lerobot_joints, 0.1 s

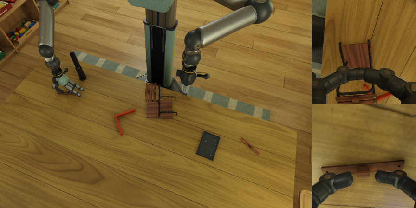R joints 67 49 -105 71 -45 -4 6, 568 -383 14, 16 7 -98, -27 96 3, 28, tips 0 -24 129, 23 103 129, 0 22 130, -23 99 132. L joints 105 64 -112 116 -80 2 -29, 454 344 264, 0 0 -100, 99 17 0, 0, tips 0 7 128, 23 -81 144, 0 -4 130, -23 -80 144. Torso joints 833. Base. Camera 1104 439 1143, -50 -19 -85, -36 93 0
{"right_j1.pos": 67.3, "right_j2.pos": 49.4, "right_j3.pos": -105.0, "right_j4.pos": 71.2, "right_j5.pos": -44.5, "right_j6.pos": -3.8, "right_j7.pos": 6.2, "right_grip.pos": 22, "right_thumb_x.pos": 0.0, "right_thumb_y.pos": -23.7, "right_thumb_z.pos": 128.7, "right_index_x.pos": 23.0, "right_index_y.pos": 102.8, "right_index_z.pos": 129.1, "right_middle_x.pos": 0.0, "right_middle_y.pos": 22.1, "right_middle_z.pos": 130.2, "right_ring_x.pos": -23.0, "right_ring_y.pos": 99.0, "right_ring_z.pos": 132.5, "left_j1.pos": 105.2, "left_j2.pos": 63.6, "left_j3.pos": -111.7, "left_j4.pos": 115.5, "left_j5.pos": -80.0, "left_j6.pos": 2.5, "left_j7.pos": -29.3, "left_grip.pos": 0, "left_thumb_x.pos": 0.0, "left_thumb_y.pos": 7.1, "left_thumb_z.pos": 127.6, "left_index_x.pos": 23.0, "left_index_y.pos": -80.5, "left_index_z.pos": 143.9, "left_middle_x.pos": 0.0, "left_middle_y.pos": -4.3, "left_middle_z.pos": 129.8, "left_ring_x.pos": -23.0, "left_ring_y.pos": -80.3, "left_ring_z.pos": 143.6, "t1.pos": 833.2, "forward.pos": 0.0, "left.pos": 0.0, "turn_left.pos": 0.0}

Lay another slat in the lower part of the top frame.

{"right_j1.pos": 66.7, "right_j2.pos": 48.9, "right_j3.pos": -105.1, "right_j4.pos": 70.3, "right_j5.pos": -43.8, "right_j6.pos": -3.7, "right_j7.pos": 5.9, "right_grip.pos": 22, "right_thumb_x.pos": 0.0, "right_thumb_y.pos": -23.7, "right_thumb_z.pos": 128.6, "right_index_x.pos": 23.0, "right_index_y.pos": 103.2, "right_index_z.pos": 129.3, "right_middle_x.pos": 0.0, "right_middle_y.pos": 22.0, "right_middle_z.pos": 130.6, "right_ring_x.pos": -23.0, "right_ring_y.pos": 103.0, "right_ring_z.pos": 128.5, "left_j1.pos": 105.2, "left_j2.pos": 63.6, "left_j3.pos": -111.7, "left_j4.pos": 115.6, "left_j5.pos": -80.0, "left_j6.pos": 2.4, "left_j7.pos": -29.3, "left_grip.pos": 0, "left_thumb_x.pos": 0.0, "left_thumb_y.pos": 5.6, "left_thumb_z.pos": 126.7, "left_index_x.pos": 23.0, "left_index_y.pos": -80.6, "left_index_z.pos": 144.0, "left_middle_x.pos": 0.0, "left_middle_y.pos": -0.7, "left_middle_z.pos": 127.2, "left_ring_x.pos": -23.0, "left_ring_y.pos": -80.9, "left_ring_z.pos": 143.5, "t1.pos": 833.2, "forward.pos": 0.0, "left.pos": -0.1, "turn_left.pos": 0.0}
